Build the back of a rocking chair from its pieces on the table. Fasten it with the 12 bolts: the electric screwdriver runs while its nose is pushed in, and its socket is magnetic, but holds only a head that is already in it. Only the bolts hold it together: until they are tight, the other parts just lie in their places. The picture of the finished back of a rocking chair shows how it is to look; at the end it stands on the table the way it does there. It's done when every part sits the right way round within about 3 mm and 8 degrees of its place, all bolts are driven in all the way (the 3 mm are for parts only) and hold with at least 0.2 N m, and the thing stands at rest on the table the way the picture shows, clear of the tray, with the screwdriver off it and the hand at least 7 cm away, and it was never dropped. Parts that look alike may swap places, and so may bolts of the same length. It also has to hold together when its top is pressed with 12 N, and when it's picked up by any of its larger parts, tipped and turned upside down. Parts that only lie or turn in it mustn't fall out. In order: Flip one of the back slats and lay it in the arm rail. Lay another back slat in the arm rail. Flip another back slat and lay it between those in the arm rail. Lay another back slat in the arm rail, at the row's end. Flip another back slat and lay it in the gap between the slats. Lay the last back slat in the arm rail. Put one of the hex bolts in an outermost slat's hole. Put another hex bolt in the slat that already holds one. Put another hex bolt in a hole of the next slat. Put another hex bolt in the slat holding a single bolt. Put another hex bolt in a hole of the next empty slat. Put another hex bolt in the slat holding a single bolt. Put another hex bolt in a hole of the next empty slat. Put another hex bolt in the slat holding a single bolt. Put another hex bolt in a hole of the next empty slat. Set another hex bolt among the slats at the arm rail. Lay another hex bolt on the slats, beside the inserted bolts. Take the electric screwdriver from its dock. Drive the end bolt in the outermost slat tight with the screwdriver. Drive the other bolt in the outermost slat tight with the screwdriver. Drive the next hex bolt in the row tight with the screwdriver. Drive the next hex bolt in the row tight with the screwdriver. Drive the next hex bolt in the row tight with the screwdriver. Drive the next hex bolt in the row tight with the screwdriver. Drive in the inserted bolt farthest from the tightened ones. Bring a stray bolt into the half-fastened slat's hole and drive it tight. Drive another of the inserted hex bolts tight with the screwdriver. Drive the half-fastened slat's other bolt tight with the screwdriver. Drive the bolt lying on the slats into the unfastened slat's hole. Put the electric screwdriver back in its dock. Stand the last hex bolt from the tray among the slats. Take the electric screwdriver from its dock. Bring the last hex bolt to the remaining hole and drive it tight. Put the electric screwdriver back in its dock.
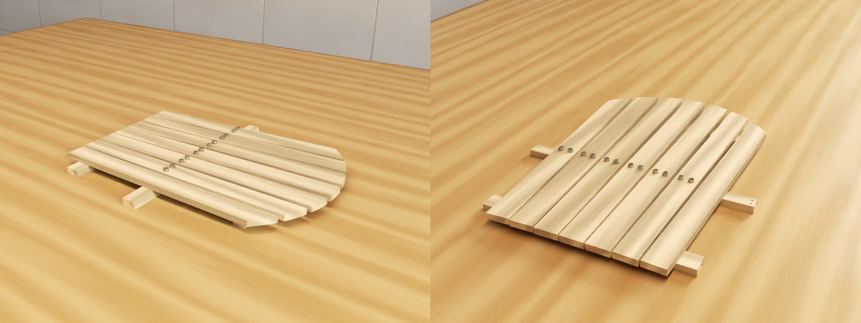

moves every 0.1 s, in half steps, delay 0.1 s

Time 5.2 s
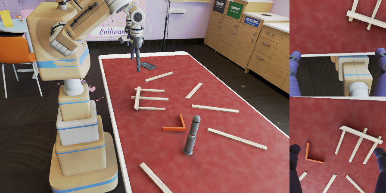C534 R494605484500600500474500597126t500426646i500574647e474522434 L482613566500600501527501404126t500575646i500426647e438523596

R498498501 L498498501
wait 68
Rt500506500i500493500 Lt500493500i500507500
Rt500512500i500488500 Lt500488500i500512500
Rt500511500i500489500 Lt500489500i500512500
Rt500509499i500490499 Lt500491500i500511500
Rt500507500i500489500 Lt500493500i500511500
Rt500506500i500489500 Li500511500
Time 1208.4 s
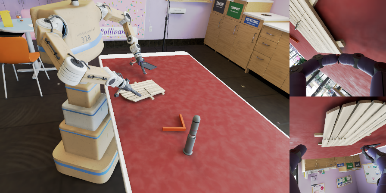C534 R491662511542565564428481566110t500436646i500563647e430591426 L512677595539566436510566575001t500510630i500492631e463591674

L495496478480482514500
L497496479480482514500
L497496481482484514500
L497496481482484514500
L497496481482484514500
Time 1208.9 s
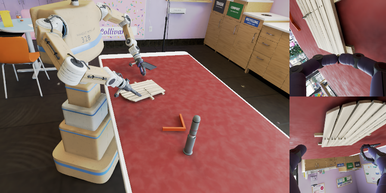C534 R491662511542565564428481566110t500436646i500563647e430591426 L512676589542560432489578562001t500510630i500492631e463595672

L497496481482484516500
L497496481482484516500t500495497
L497496481482484516500
L497496481480484515500
L497494481480484515500
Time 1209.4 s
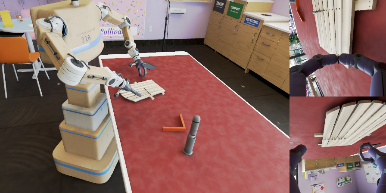C534 R491662511542565564428481566110t500436646i500563647e430591426 L512676585544555429471583547001t500510630i500492631e463599670

L495494480482486516500
L497494479482486516500e507512487
L497496479479486517500
L497496479479486517500
L497496481482486516500
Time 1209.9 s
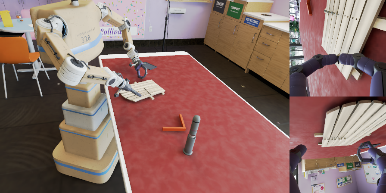C534 R491662511542565564428481566110t500436646i500563647e430591426 L511676579546548425451584524001t500510630i500492631e463602668

L497496481482486516500
L497496481479488517500
L497496481479488517500
L497494481479488517500
L497494481481488518500
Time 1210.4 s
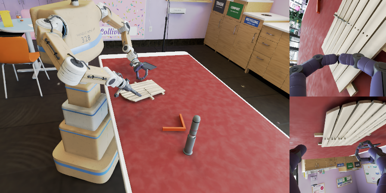C534 R491662511542565564428481566110t500436646i500563647e430591426 L511675574547542423437578504001t500510630i500492631e462607665

L497494481481488518500
L495496480479490517500i500506497
L497496481479490517500
L497496481479490517500
L497496481479490517500i500507496
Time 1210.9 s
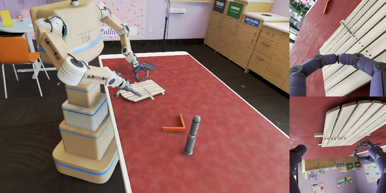C534 R491662511542565564428481566110t500436646i500563647e430591426 L511674569549536421426565484001t500510630i500492631e461612662

L497496481479490517500t500496497
L497496479479492519500
L497496479479492519500
L497496479479492519500e501514482
L499496481479492519500
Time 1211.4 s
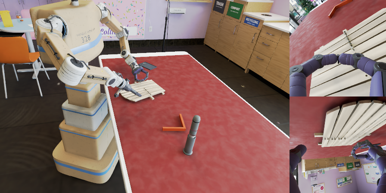C534 R491662511542565564428481566110t500436646i500563647e430591426 L510674563550528418418544464001t500510630i500492631e459617659

L499496481479492519500
L497496481481492520500
L497494479479494519500
L497496479479494519500
L499498481481494518500
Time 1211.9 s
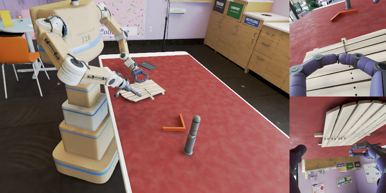C534 R491662511542565564428481566110t500436646i500563647e430591426 L510673557551521417414520452001t500510630i500492631e458621654

L498500483482494516500
L497504487484496513500
L496510491489498510500
L497518495495498505500
L499522498
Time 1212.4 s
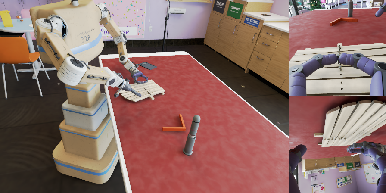C534 R491662511542565564428481566110t500436646i500563647e430591426 L510675553552516416415501447001t500510630i500492631e456625650

L498520500
L500518500
L500514502
L498508501
L498502501
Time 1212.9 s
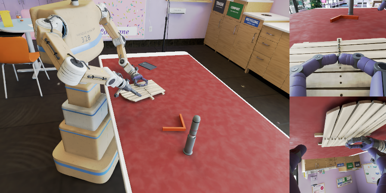C534 R491662511542565564428481566110t500436646i500563647e430591426 L510680553553515416415500447001t500510630i500492631e454628646

hold
Lt500496498
hold
hold
hold
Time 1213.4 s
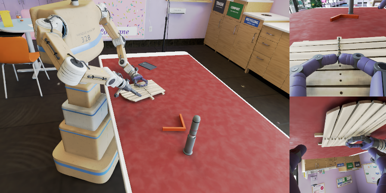C534 R491662511542565564428481566110t500436646i500563647e430591426 L510681553553516416415500447001t500510630i500492631e454629645

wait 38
L496500499
L492504498
L492504498
hold
hold
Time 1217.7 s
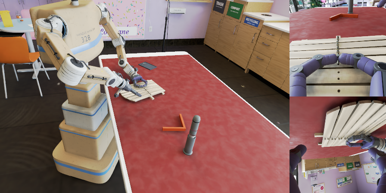C534 R491662511542565564428481566110t500436646i500563647e430591426 L509682552553515416415500447001t500510630i500492631e453629645

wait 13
L500498502
hold
hold
L498498500
hold
hold
hold
hold
hold
hold
hold
hold
hold
hold
hold
hold
L498500501
L498502501
hold
Li500507496
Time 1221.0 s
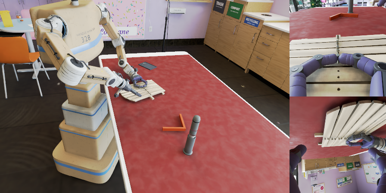C534 R491662511542565564428481566110t500436646i500563647e430591426 L509683553553516416415500447000t500509630i500492631e453630644

hold
hold
Lt500496497
hold
hold
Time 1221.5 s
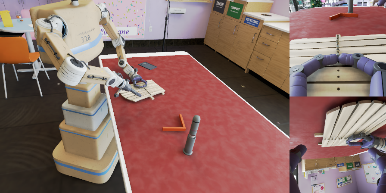C534 R491662511542565564428481566110t500436646i500563647e430591426 L509683553553516416415500447000t500509630i500494630e453630644

Lt500497498i500504498
Lt500499500i500501500
Lt500502500i500498500
Lt500504500i500496500
hold
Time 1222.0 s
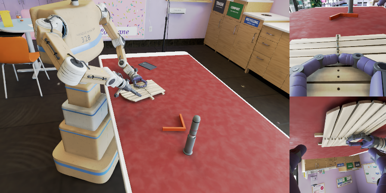C534 R491662511542565564428481566110t500436646i500563647e430591426 L509683553553516416415500447000t500510630i500493630e453630644

Lt500502500i500496500
hold
hold
Lt500501500i500497501
hold
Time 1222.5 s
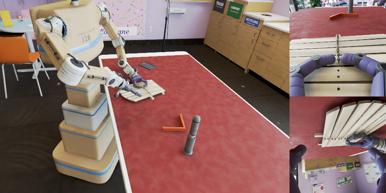C534 R491662511542565564428481566110t500436646i500563647e430591426 L509683553553516416415500447008t500513630i500489630e453630644

Lt500504500i500495500
hold
hold
hold
L497492505
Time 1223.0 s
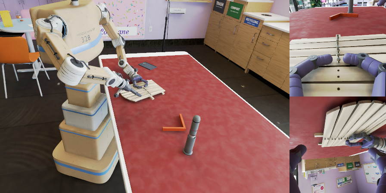C534 R491662511542565564428481566110t500436646i500563647e430591426 L509683553553516416415500447016t500517630i500484630e453630644

L490478516
L484474521e506482533
L488482514
hold
hold
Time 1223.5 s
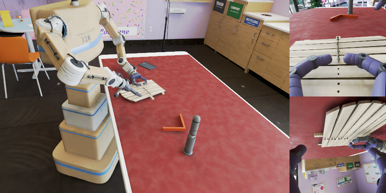C534 R491662511542565564428481566110t500436646i500563647e430591426 L507679556553516417415500447017t500517630i500483630e454627649

hold
hold
hold
hold
hold
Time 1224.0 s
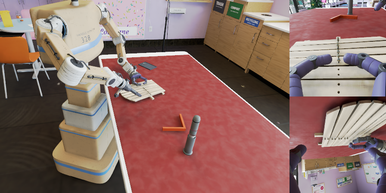C534 R491662511542565564428481566110t500436646i500563647e430591426 L507679556553516416415500447017t500517630i500483630e454627649

hold
hold
hold
hold
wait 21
L499492512507502498500
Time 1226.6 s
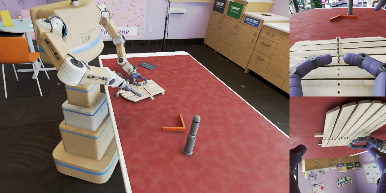C534 R491662511542565564428481566110t500436646i500563647e430591426 L507679556553516416415500447017t500517630i500483630e454627649

L499486529518504492500t500499500i500501500
L502478558537508485500
L502472581553514476500t500498500i500503500
L503464602565520471500t500497499i500502499
L503462618574528467500t500496498i500504498
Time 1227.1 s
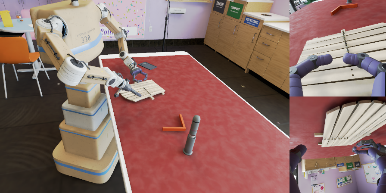C534 R491662511542565564428481566110t500436646i500563647e430591426 L508676567551530419414521454015t500516630i500484630e457616661

L502464622578534470500t500496498i500505498
L503466625579540473500i500503499
L505474627578548476500t500498500i500503499
L505484627577554480500
L505496625574558486500t500498500i500503499
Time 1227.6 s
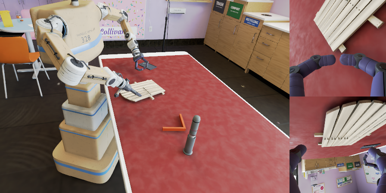C534 R491662511542565564428481566110t500436646i500563647e430591426 L509668600541568439420559512005t500511628i500489628e456586680

L506502623571562489500t500497499i500503499
L503510625569566497500t500502502i500498503
L502518622565566502500t500503502i500497503
L504526621560570507500
L507532617557572512500e551512470
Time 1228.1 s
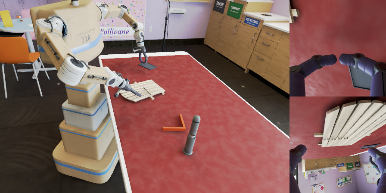C534 R491662511542565564428481566110t500436646i500563647e430591426 L510671633523593473453535581005t500511630i500490630e456578681

L508534605551566517500
L507530595545560518500
L502526573533546515500
L500518548524530512500
L498508524515516508500
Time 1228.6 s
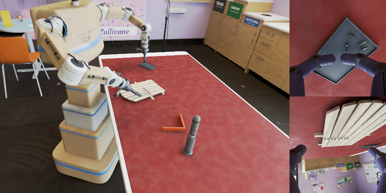C534 R491662511542565564428481566110t500436646i500563647e430591426 L512680661504600505505495600007t500512630i500489631e466582674

L498500508
hold
hold
hold
hold
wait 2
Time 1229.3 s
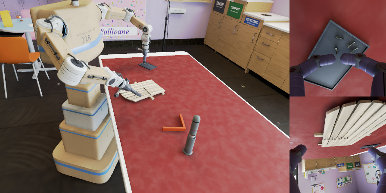C534 R491662511542565564428481566110t500436646i500563647e430591426 L512681664501599511512489599007t500512630i500489631e469583672

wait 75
L496498499
L496514499500494498500
L494532500500486498500
L492534500500486500500
L494522499
L499510498
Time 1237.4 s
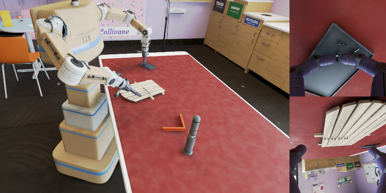C534 R491662511542565564428481566110t500436646i500563647e430591426 L511687664500599511504489599007t500512630i500489631e469586671

hold
hold
hold
hold
hold
hold
hold
hold
hold
hold
hold
hold
hold
hold
L496496499
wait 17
L499496498
hold
hold
L498496500
hold
hold
hold
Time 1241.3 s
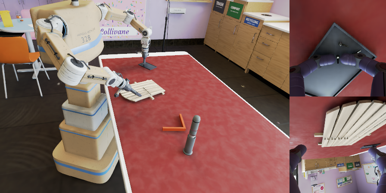C534 R491662511542565564428481566110t500436646i500563647e430591426 L511688664500599511504489599007t500512630i500489631e470586670

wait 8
Lt500494500i500505500
hold
Li500505500
Lt500500499i500502499
Lt500499498i500504497
hold
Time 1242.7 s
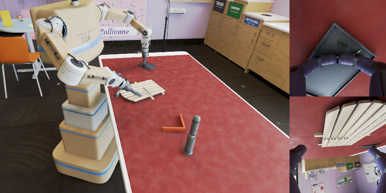C534 R491662511542565564428481566110t500436646i500563647e430591426 L511688664500599511504489599001t500509630i500491631e470586670

Lt500497499
hold
hold
Lt500498499
hold
hold
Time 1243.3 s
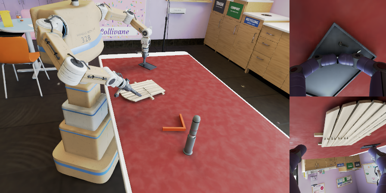C534 R491662511542565564428481566110t500436646i500563647e430591426 L511688664500599511504489599001t500509630i500491631e470586670

L498488500t500496498i500507497
L498470500t500496497i500508496
L498464500
L498474500
hold
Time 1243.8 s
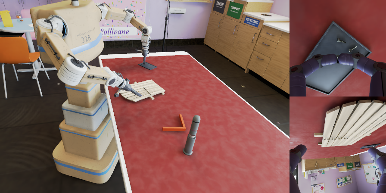C534 R491662511542565564428481566110t500436646i500563647e430591426 L511684664501599511504489599001t500509630i500491631e469584672

hold
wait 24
Li500508495
hold
L497496495499498498500
L497496489497494497500
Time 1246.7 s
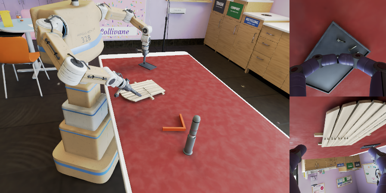C534 R491662511542565564428481566110t500436646i500563647e430591426 L511683664500599511504489599001t500509630i500491631e469584672

L497494481493490496500
L496494474491486494500
L496494468487480493500
L495492462485478492500
L495492462485478492500
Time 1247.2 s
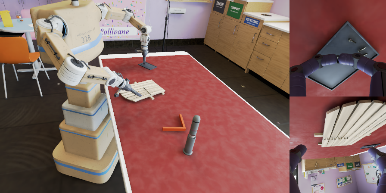C534 R491662511542565564428481566110t500436646i500563647e430591426 L511683659504600504493496600001t500509630i500491631e466584674

L496492460485478492500
L496492460484478492500
L498492460484478492500
L498492460483478494500
L495494462483476494500
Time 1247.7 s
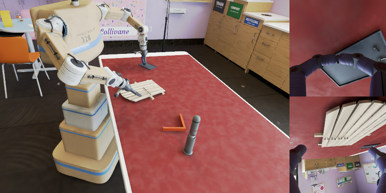C534 R491662511542565564428481566110t500436646i500563647e430591426 L511682648511599492473510596001t500509630i500491631e463583676

L495492462483476494500
L495492462483478496500
L496490460483480496500
L494492459482478498500
L493492461480478497500
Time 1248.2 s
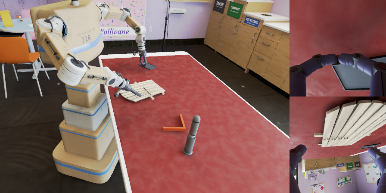C534 R491662511542565564428481566110t500436646i500563647e430591426 L510680638518596481455526585001t500509630i500491631e460583678

L496494460480480497500
L498494460480480497500
L498492460482480498500
L496492460482480499500
L496492460480480499500
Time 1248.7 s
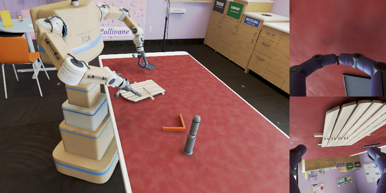C534 R491662511542565564428481566110t500436646i500563647e430591426 L510680628525592470441539571001t500509630i500492631e458583679

L495494462479480501500
L497494462479480501500
L495494462479482501500
L493494461479482501500
L493496461479482501500
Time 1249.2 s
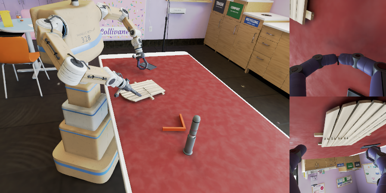C534 R491662511542565564428481566110t500436646i500563647e430591426 L509678617531585458429550549001t500509630i500492631e457585679

L495496462479482503500
L496494460477482502500e506510493
L498492460479482503500
L498492460479482503500
L495494462478484505500
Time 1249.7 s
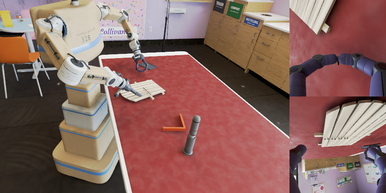C534 R491662511542565564428481566110t500436646i500563647e430591426 L509678607536578449421555528001t500509630i500492631e457588678

L495494462476484504500
L498494458476484504500
L498494460478484505500
L498494460478486507500
L498494460476486506500
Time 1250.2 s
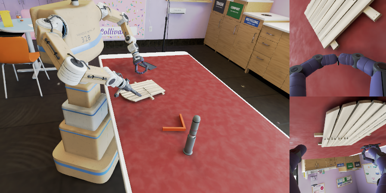C534 R491662511542565564428481566110t500436646i500563647e430591426 L509677596542568440416555504001t500509630i500492631e458593676

L498496460476486506500
L498496460476486506500
L498494460475488508500
L496494460475488508500t500496498i500507496
L496494460475488508500
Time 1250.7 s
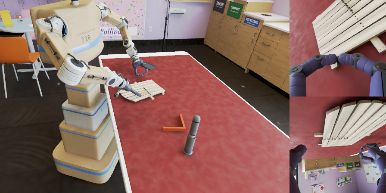C534 R491662511542565564428481566110t500436646i500563647e430591426 L509676585546556431413546480000t500509630i500492631e458601672

L493494461477488509500
L495494462475490508500
L495494462475490508500
L495494462475490510500
L495492462475492510500
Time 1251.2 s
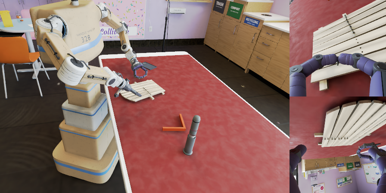C534 R491662511542565564428481566110t500436646i500563647e430591426 L508675574549543424413532462000t500509630i500492631e457609667

L496492460475492510500
L496494460477492509500e501530471
L496496460475492510500
L497496462475494510500
L498498467477496509500
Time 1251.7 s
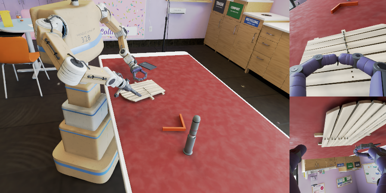C534 R491662511542565564428481566110t500436646i500563647e430591426 L508674564551532420414516451000t500509630i500492631e456617661

L499504473482496508500
L497510479488496505500
L497516487493498502500
L498522493
L497522497t500496498
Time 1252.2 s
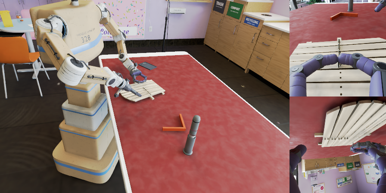C534 R491662511542565564428481566110t500436646i500563647e430591426 L508676557552522417415500447000t500507629i500495629e454624654

L496518499
L498514500
L500508500
L500502500
hold
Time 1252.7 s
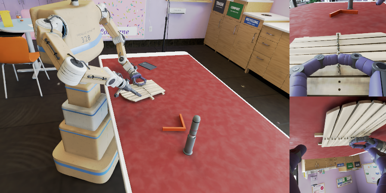C534 R491662511542565564428481566110t500436646i500563647e430591426 L507681556552521417415500447000t500507629i500495629e453626651

L498498501
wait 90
L498494500t500497498i500504498
L498486500503500497500t500499499i500501499
L498476501511504490500t500503500i500496501
L498468501520508478500t500505501i500495502
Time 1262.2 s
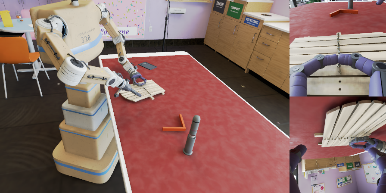C534 R491662511542565564428481566110t500436646i500563647e430591426 L508680556552522418415501447000t500507629i500494629e453626651

L498468500531514467500i500495501
L498470500544518456500e534466519
L498474500553522447500
L498476501555526444500
L496478501555530444500
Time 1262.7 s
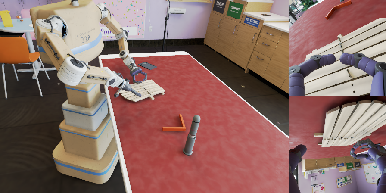C534 R491663511542565564428481566110t500436646i500563647e430591426 L508673556550532420417545466006t500512630i500489630e459618657

L498478501557534444500
L498480500557538444500
L500480500557540446500e537462501
L498482500555542448500
L498484500555542448500
